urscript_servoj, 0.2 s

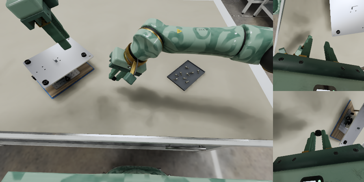R joints 96 18 -92 101 -114 61 -119, 486 90 69, 5 57 -82, -12 82 56, 19. L joints 103 51 -64 113 146 -127 -138, 487 203 227, 6 -19 -98, 92 39 -2, 36. Torso joints 194. Base. Camera 201 2 450, 51 1 -86, 3 -100 0
servoj([1.6820, 0.3143, -1.6120, 1.7662, -1.9931, 1.0598, -2.0810]) # right
rq_move(212) # right
servoj([1.7986, 0.8850, -1.1144, 1.9716, 2.5499, -2.2202, -2.4002]) # left
rq_move(172) # left
set_torso([0.194])
set_base([0.000, 0.000, 0.0000])

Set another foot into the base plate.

servoj([1.5837, 0.3925, -1.5022, 1.7685, -1.8715, 1.0230, -1.9756]) # right
rq_move(223) # right
servoj([1.6264, 0.8103, -0.9424, 2.0134, 2.4048, -2.1031, -2.6414]) # left
